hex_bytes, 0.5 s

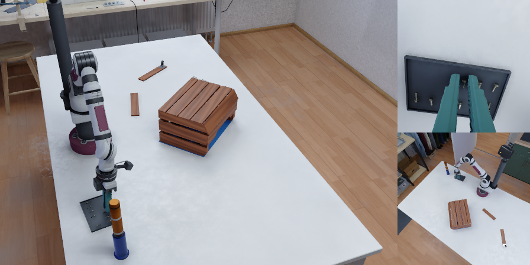R -298 1118 1027, -9 99 -6, 52 0 -85, 11. Camera 1144, 1 61 79, 100 -2 0

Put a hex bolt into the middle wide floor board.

81C821866800800800DCC
